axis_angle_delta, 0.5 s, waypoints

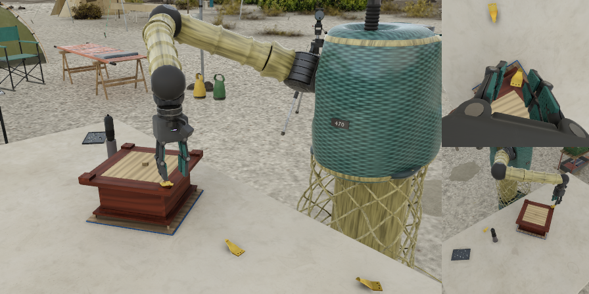R 728 -205 209, 0 0 -100, 92 -40 0, 43. Base. Camera 1361 551 661, -68 -63 -37, -67 74 -1

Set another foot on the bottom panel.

position: -4.3 12.9 -1.8; rotation: 0.00 0.01 -1.00 31.9; gripper: 4.2
